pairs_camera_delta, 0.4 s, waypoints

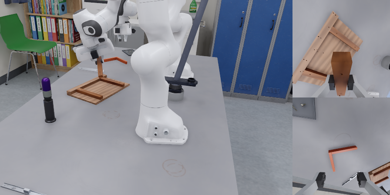R -173 -420 1943, -2 98 20, 57 18 -80, 60. L -256 -195 1447, 24 79 57, 96 -26 -4, 22. Camera 632, 5 -90 -44

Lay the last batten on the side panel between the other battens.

R: position x=+32 y=-14 z=+94 rotation rx=+7.0 ry=+23.5 rz=+7.8 | L: position x=+0 y=+34 z=+6 rotation rx=-14.9 ry=-23.4 rz=-12.0 grip=-22
